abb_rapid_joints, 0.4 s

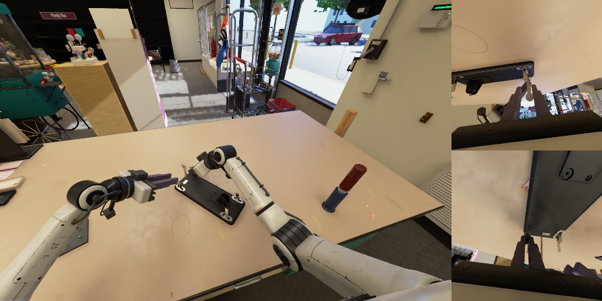R joints 35 -4 -19 72 25 -65 156, 654 10 52, 52 47 -71, -67 74 0, 8. L joints 27 32 -31 102 -125 55 164, 578 91 105, 55 -60 -59, 73 68 0, 28. Torso joints 349. Base. Head -14 40. Camera 153 -21 568, 75 -19 -64, -25 -97 0
T_ROB_R: MoveAbsJ [35.1,-4.3,-18.9,71.6,25.1,-64.5,156.1], vmax, fine, tool0;
T_ROB_R: g_MoveTo 8.5;
T_ROB_L: MoveAbsJ [27.0,31.5,-30.6,101.6,-125.0,55.3,164.4], vmax, fine, tool0;
T_ROB_L: g_MoveTo 27.6;
Set_torso [348.5];
Set_base [0.0,0.0,0.0];
Set_head [-14.3,39.7];

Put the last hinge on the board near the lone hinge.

T_ROB_R: MoveAbsJ [33.8,-3.5,-18.8,72.4,25.9,-64.1,154.7], vmax, fine, tool0;
T_ROB_R: g_MoveTo 0.2;
